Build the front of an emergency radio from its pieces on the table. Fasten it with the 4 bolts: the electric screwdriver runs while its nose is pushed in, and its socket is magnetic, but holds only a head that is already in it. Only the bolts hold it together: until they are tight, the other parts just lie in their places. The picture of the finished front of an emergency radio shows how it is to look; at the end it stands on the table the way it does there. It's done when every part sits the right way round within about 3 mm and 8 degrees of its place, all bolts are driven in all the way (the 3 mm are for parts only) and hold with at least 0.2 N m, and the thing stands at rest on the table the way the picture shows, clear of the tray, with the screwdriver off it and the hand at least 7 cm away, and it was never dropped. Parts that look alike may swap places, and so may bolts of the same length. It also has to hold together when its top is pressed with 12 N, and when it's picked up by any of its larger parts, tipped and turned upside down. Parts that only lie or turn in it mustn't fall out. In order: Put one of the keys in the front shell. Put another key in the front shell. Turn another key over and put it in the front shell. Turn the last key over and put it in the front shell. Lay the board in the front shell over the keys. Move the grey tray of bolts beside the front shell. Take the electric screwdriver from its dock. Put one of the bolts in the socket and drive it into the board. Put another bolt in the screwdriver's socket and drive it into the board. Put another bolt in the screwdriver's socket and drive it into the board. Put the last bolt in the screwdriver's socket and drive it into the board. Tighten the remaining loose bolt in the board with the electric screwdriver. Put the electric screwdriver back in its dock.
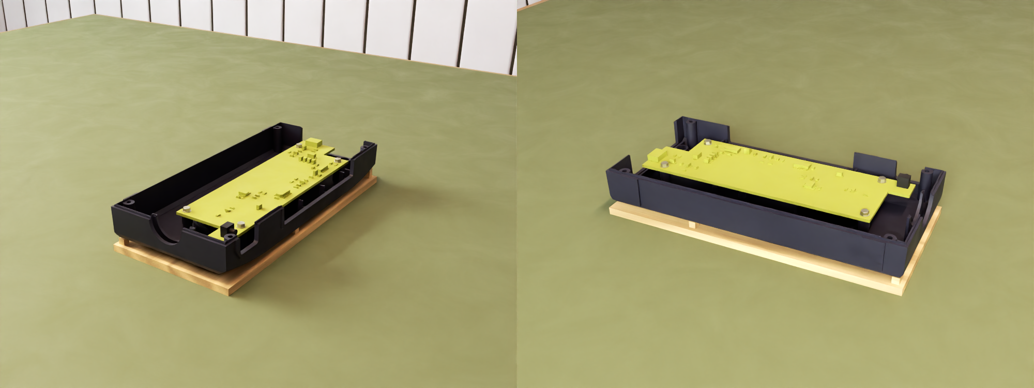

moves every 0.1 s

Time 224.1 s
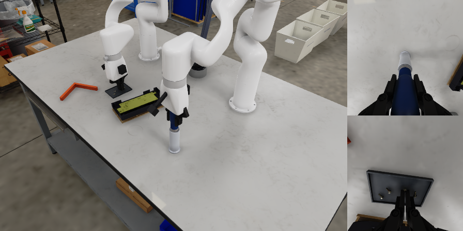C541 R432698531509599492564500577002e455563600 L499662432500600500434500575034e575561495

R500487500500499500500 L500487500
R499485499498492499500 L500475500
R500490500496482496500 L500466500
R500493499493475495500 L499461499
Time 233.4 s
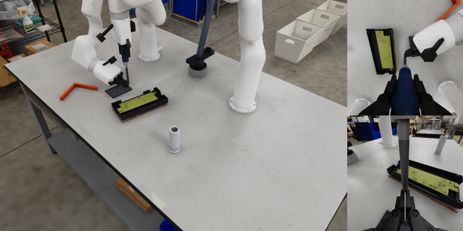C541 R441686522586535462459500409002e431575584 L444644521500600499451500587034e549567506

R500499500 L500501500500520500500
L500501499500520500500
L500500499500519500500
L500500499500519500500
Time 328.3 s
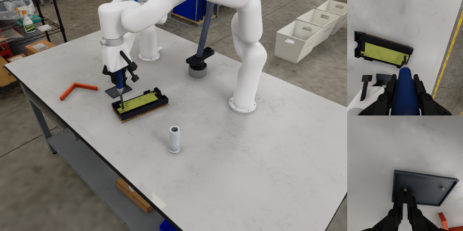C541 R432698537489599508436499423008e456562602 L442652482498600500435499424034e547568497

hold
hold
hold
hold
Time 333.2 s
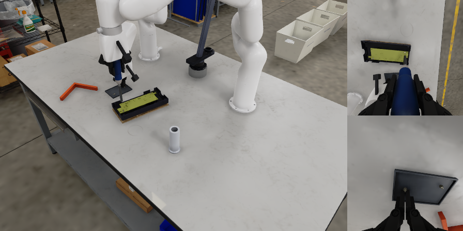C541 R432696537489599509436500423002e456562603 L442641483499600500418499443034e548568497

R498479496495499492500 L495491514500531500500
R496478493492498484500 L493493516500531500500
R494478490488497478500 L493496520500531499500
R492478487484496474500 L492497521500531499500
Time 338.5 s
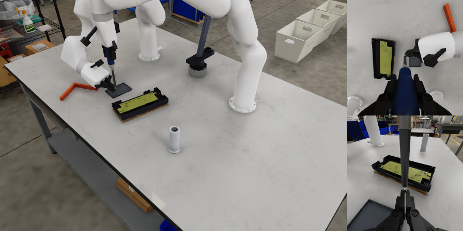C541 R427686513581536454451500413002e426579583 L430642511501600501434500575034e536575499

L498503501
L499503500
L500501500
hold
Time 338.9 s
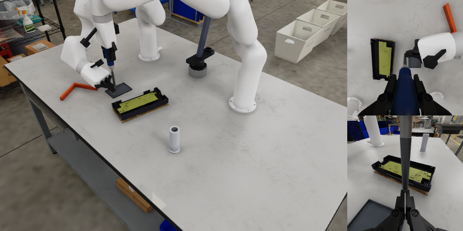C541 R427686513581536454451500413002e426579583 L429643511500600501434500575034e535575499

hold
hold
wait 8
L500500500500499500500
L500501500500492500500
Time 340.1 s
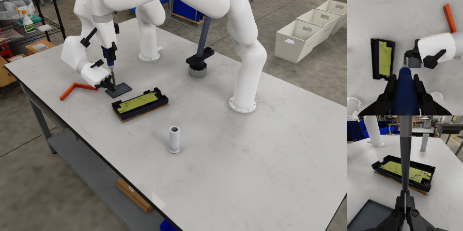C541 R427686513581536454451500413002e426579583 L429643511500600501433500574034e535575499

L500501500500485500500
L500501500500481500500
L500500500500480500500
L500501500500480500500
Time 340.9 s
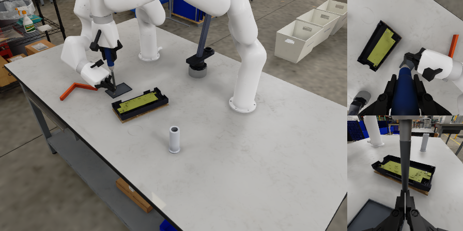C541 R427686513581536454451500413002e426579583 L429644511500600501404500528034e536575501

L499500499500481500500
L499501499500480500500
L500501500500480500500
L500501500500481500500
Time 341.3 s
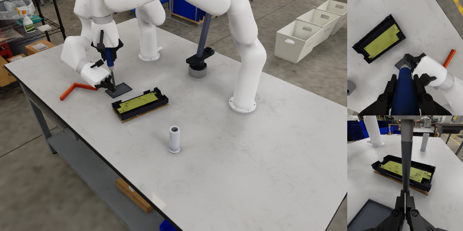C541 R427686513581536454451500413002e426579583 L429644511499600501400499502034e536575502

L500500500500481500500
L500500500500481500500
L501500500500480500500
L500500501500480500500
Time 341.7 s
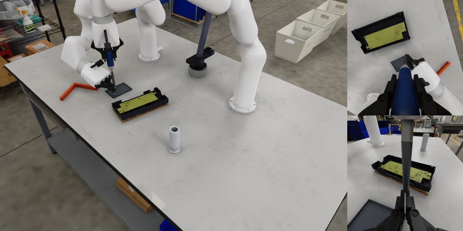C541 R427686513581536454451500413002e426579583 L429644511499600501404499471034e536575502

L500500500500482500500
L500500500500492500500
L500500500500502500500
L500499500500505500500
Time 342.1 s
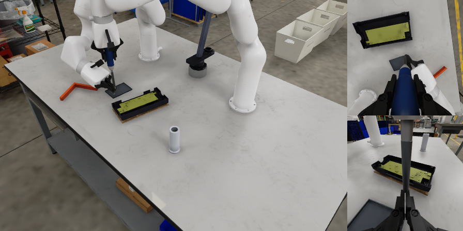C541 R427686513581536454451500413002e426579583 L429644511499600500407499463034e536575503

hold
hold
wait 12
L501500500
hold
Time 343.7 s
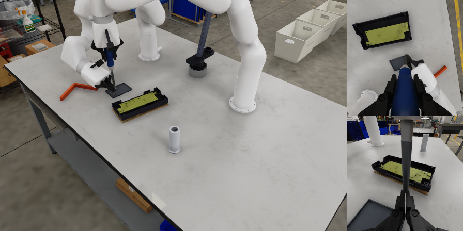C541 R427686513581536454451500413002e426579583 L429644511499600501407499464034e536575503

L502500500500505500500
L501500500500512500500
L501500501500518500500
L500500501500519500500
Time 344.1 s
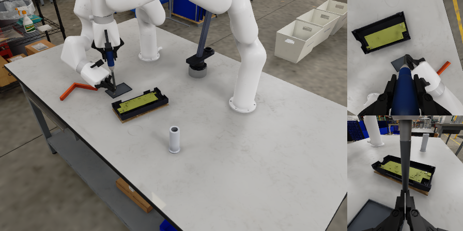C541 R427686513581536454451500413002e426579583 L430644511499600501402499478034e537574502

L500500501500519499500
L499500500500520499500
L499500501501520500500
L499499501501520500500
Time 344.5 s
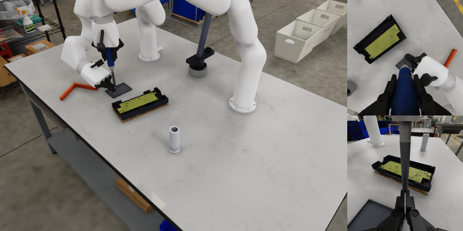C541 R427686513581536454451500413002e426579583 L429644511500600501400500507034e536575502

L500499500501519500500
L500500501500520500500
L500500501500519500500
L500501500501520500500
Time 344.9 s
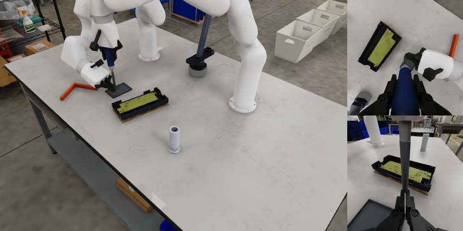C541 R426686513581536454451500413002e426579583 L429644511500600500406500535034e535575501

L500500500501519500500
L500500500501519500500
L500500501500520500500
L500500500501520500500
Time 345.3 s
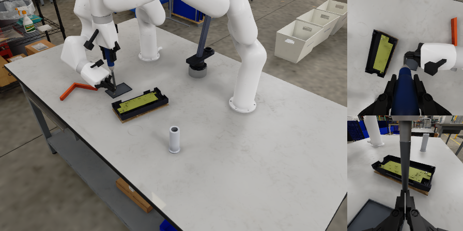C541 R427686513581536454451500413002e426579583 L429644511501600500420500560034e535575500

L500500500501520500500
L500500500501519500500
L500500501500513500500
L500500501500502500500
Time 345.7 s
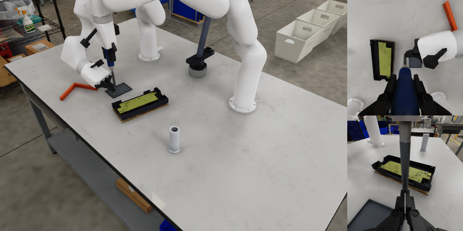C541 R427686513581536454451500413002e426579583 L429644511501600500437500578034e535576499

L500500500501496500500
L500500500501496500500
hold
hold
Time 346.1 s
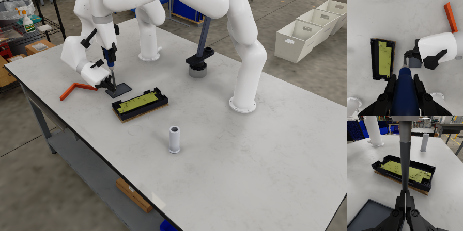C541 R427686513581536454451500413002e426579583 L429644511501600501434500575034e535576499

hold
L500500500
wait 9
R500500500500500500514
R500500500500500500503
hold
hold
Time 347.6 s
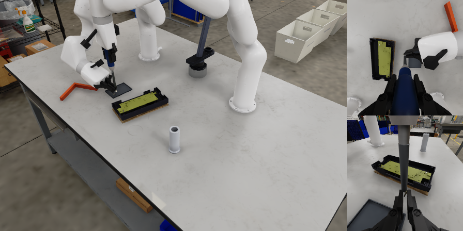C541 R427686513581536454451500413008e426579583 L429644511501600501434500575034e535576499

R500500500
hold
hold
hold
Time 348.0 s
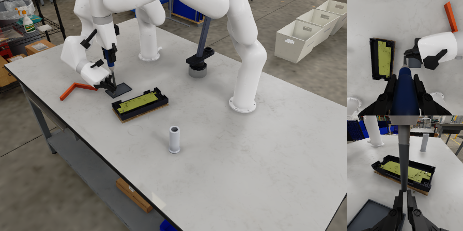C541 R427686513581536454451500413008e426579583 L429644511501600501434500575034e535576499

hold
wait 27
L501497500
L502492498500499501500
L504488493500496501500
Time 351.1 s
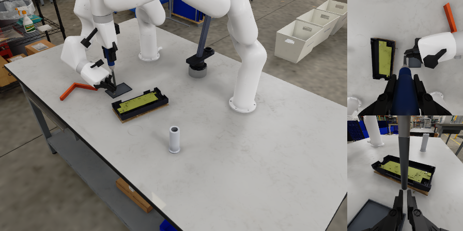C541 R427686513581536454451500413008e426579583 L430642511500600501433499575034e536575499

L509492481500487500500
R500500498500500500492 L514500469500479499500
R500499493 L516503461500474500500
R501497484 L515505466500474500500
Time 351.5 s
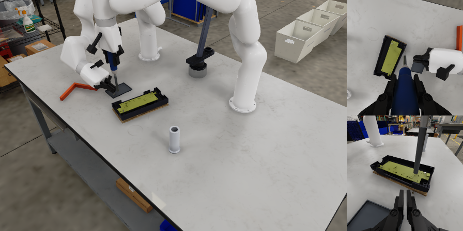C541 R426686511581536454451500413002e426579582 L436642498500600501414499551034e541571498

R502496474 L510510478500479500500
R502495468499500499500 L505516489500486500500
R502494465 L502516495500493500500
R501495469499500499500 L501515498500497500500
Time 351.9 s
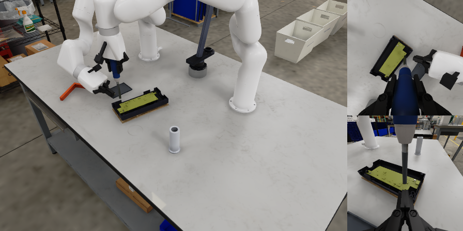C541 R427684498582535454451500413000e426582579 L438648494500600501406499535034e544570497

R502500478 L500513499
R501506487500500499500 L500511500
R500509494
R500508498
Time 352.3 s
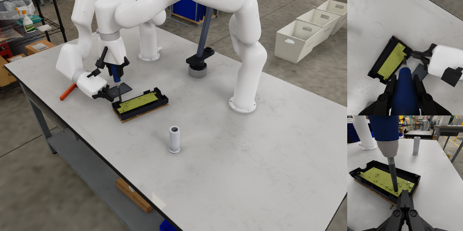C541 R428686493582534455452500412000e424586575 L438652493500600501406499535034e543571497

R500505500
L500499500
hold
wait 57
R500500501500500502514 L500498499
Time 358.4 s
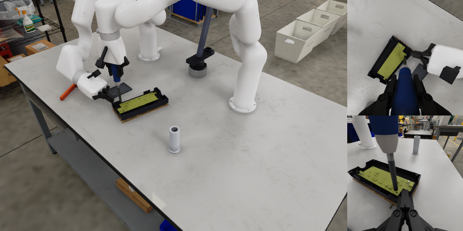C541 R428687493582534454451500413000e424586575 L438652494500600501406499535034e543570497

R499498503501500506509 L501494496
R499495506501499511500 L502487492
R498491510502498519500 L504479486
R497490513503497525500 L505476483
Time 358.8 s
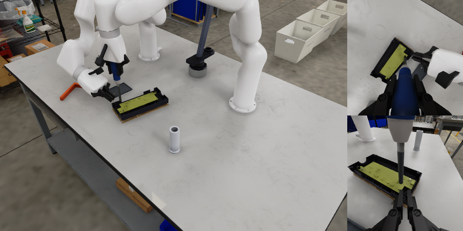C541 R427685496577547456453494412008e430580578 L439648491500600501406499535034e545570496

R497487515504495531500 L505474481
R497491518506495532500 L504476484
R497491519507494533500 L504482488
R496494521508493533500 L502489492
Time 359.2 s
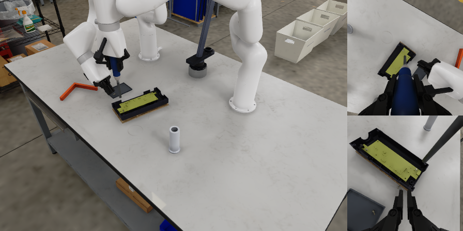C541 R426681503552578464465481408008e445568590 L441639484499600501406499534034e547569495

R496497522509492534500 L501494497
R495501522510491533500
R496506522511491532500
R495508521511491532500
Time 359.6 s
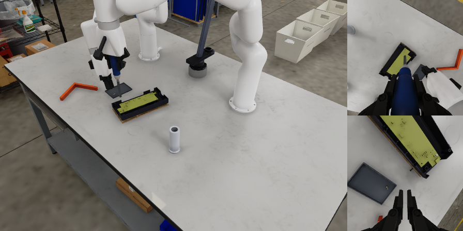C541 R424681511519596478483481403008e454563600 L441637483500600501406499535034e547569495

R497511519512491530500
R497513517512491528500
R498516515511492524500
R497518512509494519500
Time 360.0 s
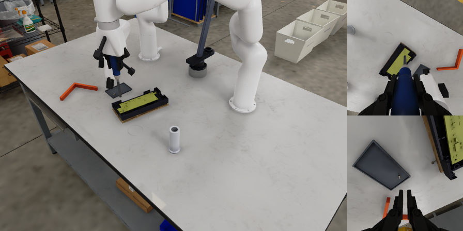C541 R422686519476597494503495400008e456563601 L441637483500600501406499535034e547569495

R498518507506497510500
R500515502
R499508501
hold
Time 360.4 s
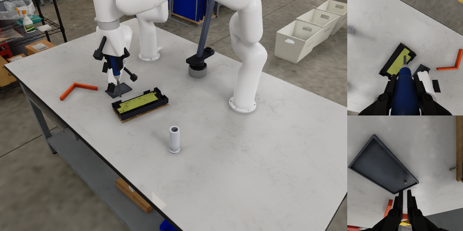C541 R421693521468595499506500400008e455564596 L441637483500600501406499535034e547569495

hold
hold
R500500500500500501500
hold
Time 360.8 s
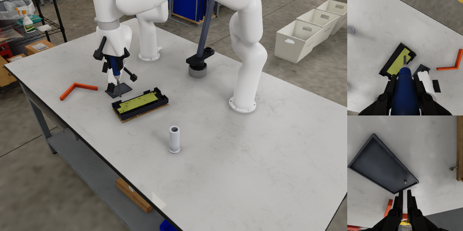C541 R421692521467594498506500400008e455564596 L441637483500600501406499535034e547568495

hold
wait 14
R500502500
R501504500500500499500
R501506500
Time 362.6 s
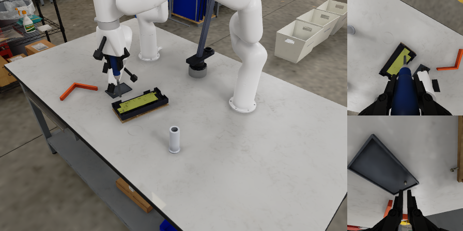C541 R421693521468595498506500400008e455564595 L441637483500600501406499535034e547569495

R500505500
R500506500
R500505500
R500505500
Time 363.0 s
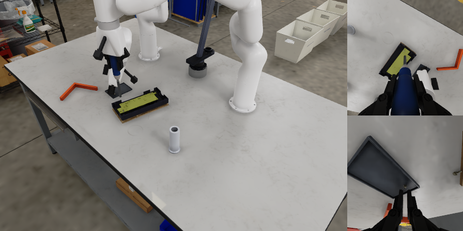C541 R422696521468595499506500400008e455565593 L441637483500600501406499535034e547569495

R500504500
R500504500
R500503500
R500502500
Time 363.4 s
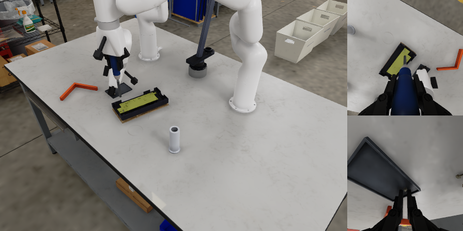C541 R422697521468595498506500400008e454566592 L441637483500600501406499535034e547569495

R500500500
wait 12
R500500500500500500492
hold
hold
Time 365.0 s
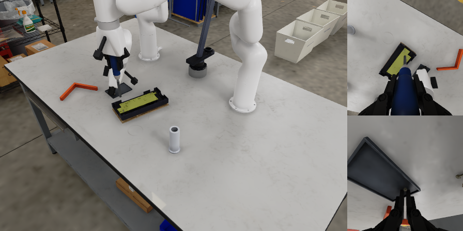C541 R422697521468595498506500400003e454566592 L441637483500600501406499535034e547569495

hold
hold
hold
hold
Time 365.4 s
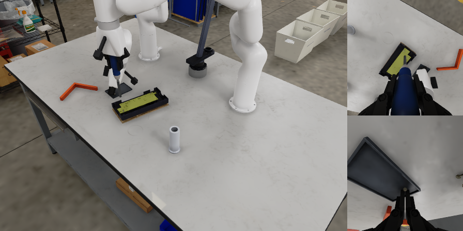C541 R422697521468595498506500400002e454566592 L441637483500600501406499535034e547569495

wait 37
R500496500
R501490500
R500483499498501496500
R500481500495504490500
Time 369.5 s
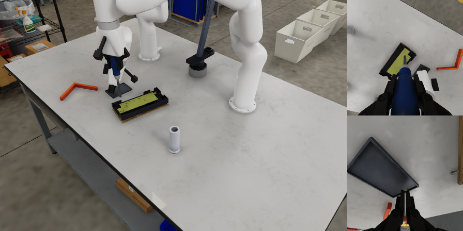C541 R422694521470595498506499400002e455564595 L441637483500600501406499535034e547569495

R498481499492507483500
R500484498490508478500
R499486498489510475500 L499499504500502500500
R500487499489510473500 L497499510500505500500
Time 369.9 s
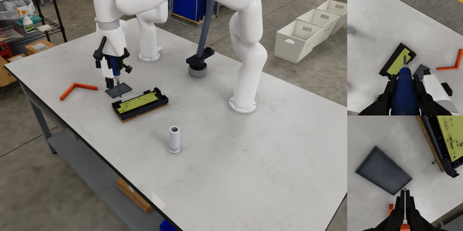C541 R422686520497599488492487401002e455562603 L441637483500600501406499535034e547569495

R500487498490510472500 L493500520500510500500
R499487497491510472500 L490501528500515500500
R498489497492510471500 L487501537499519500500
R496491496493509470500 L485500542499522500500
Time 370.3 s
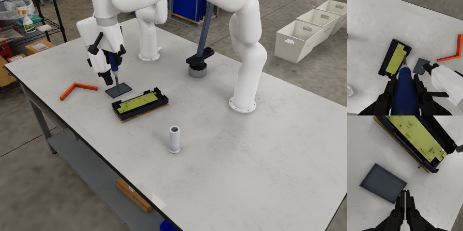C541 R422682520528593475474482405002e452563603 L438638492500600501413499550034e544570497

R494497495494508470500 L486500543500522500500
R494503496495507470500 L488502536500520500500
R496509497496507470500 L491505526500514500500
R499509496497506472500 L496508514500507500500
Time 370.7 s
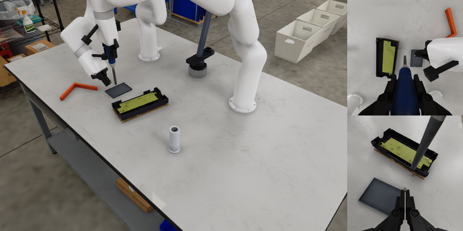C541 R420682517562568462456491411002e441568593 L432639509500600501433500574034e538574499

R505510495498504479500 L499508503
R512509492499502487500
R517508491500501493500
R515505492
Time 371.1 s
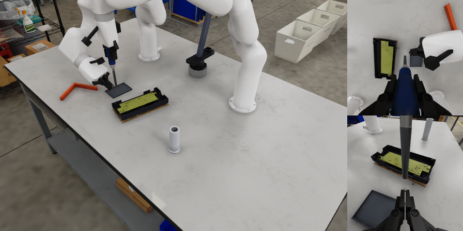C541 R424685514574553459451500413002e433574586 L431641510500600501434500575034e537574499

R509503495 L500499500
hold
hold
hold
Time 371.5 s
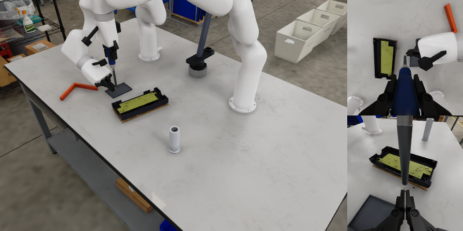C541 R426686513574553458451500413002e434574585 L431641510500600501434500575034e537574499

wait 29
L499501501
L496503502
L495505503
L497505502
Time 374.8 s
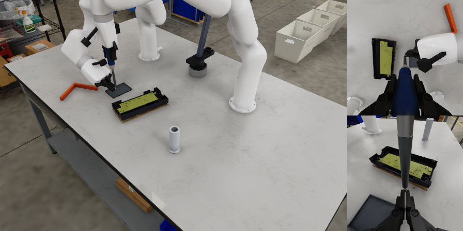C541 R426686513574553459451500413002e434574585 L430643511501600501434500575034e536575499

hold
hold
L500500500
hold
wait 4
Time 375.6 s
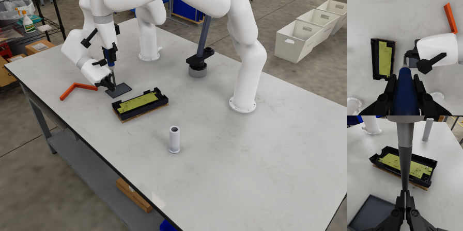C541 R426686513574553459451500413002e434574586 L430644511500600501434500575034e536575499

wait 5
L500500500
L500500500501495500500
L500501500501487500500
L500501499500482500500
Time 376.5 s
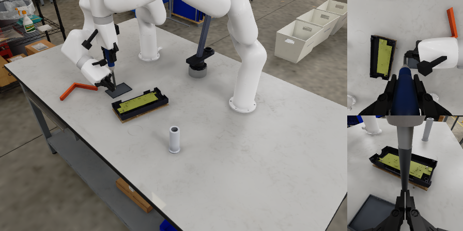C541 R426686513574553459451500413002e434574586 L430644511500600502426499567034e536575499

L500501501499481500500
L500500501500481500500
L499500500500481500500
L499500499501480500500
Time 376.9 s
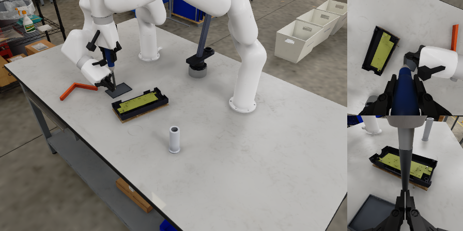C541 R426686513574553458451500413002e434574585 L430644511500600501410499543034e536575500

L500501501500480500500
L500500501500480500500
L500500500500481500500
L500500500500481500500
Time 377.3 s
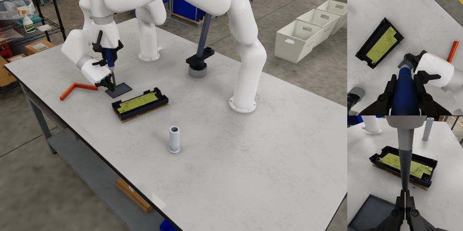C541 R426686513574553459451500413002e434574585 L430644511500600501401500516034e536575501

L500501500500481500500
L500500500500480500500
L500500500500480501500
R500499500 L500500500500480501500
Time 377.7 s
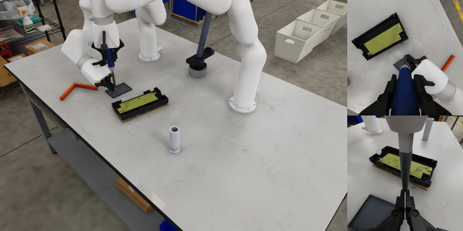C541 R426686513574553459451500413002e434574585 L430645511499600501401499488034e536575502

L500499501500481500500
L499500500500480500500
L499500499501481500500
L500500500500488501500
